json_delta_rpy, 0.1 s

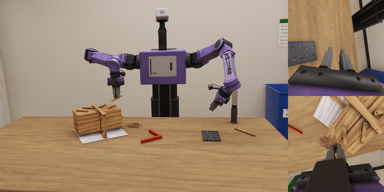R 447 -273 971, 1 1 -100, -19 -98 -1, 10. L 476 311 909, -52 -42 -75, -85 31 42, 24. Base. Camera 2032 111 1324, -97 -13 -21, -12 99 -4

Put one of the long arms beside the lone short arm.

{"right": {"position": {"x": 0.0, "y": -14.1, "z": -8.9}, "rotation": {"roll": 0.2, "pitch": -0.4, "yaw": -0.7}, "grip": 0.00}, "left": {"position": {"x": -0.8, "y": 18.5, "z": -8.3}, "rotation": {"roll": 1.8, "pitch": -4.9, "yaw": -4.7}}}
